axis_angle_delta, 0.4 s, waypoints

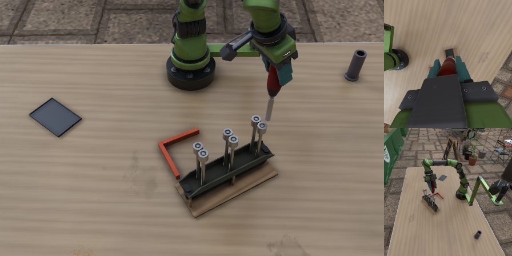R 387 202 366, -17 29 -94, 87 50 0, 38. Camera 1025 34 956, -63 -2 -78, -1 100 -2

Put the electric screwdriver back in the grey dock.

position: -11.6 10.7 -2.5; rotation: 0.05 -0.03 1.00 8.2; gripper: 2.9
